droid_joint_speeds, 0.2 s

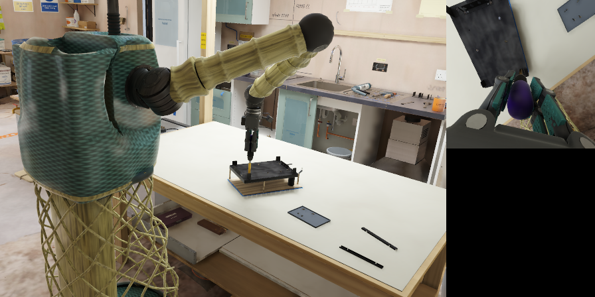R joints 133 50 29 131 94 54 -52, 547 -267 230, 1 1 -100, -89 -46 -2, 32. Torso joints 739. Base. Camera -808 -1197 800, 73 59 -34, 64 -77 4

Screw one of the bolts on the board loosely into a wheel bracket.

[0.00, 0.01, 0.00, -0.01, 0.00, 0.00, -0.01, 1.00, 0.000, 0.000, 0.000, 0.00]
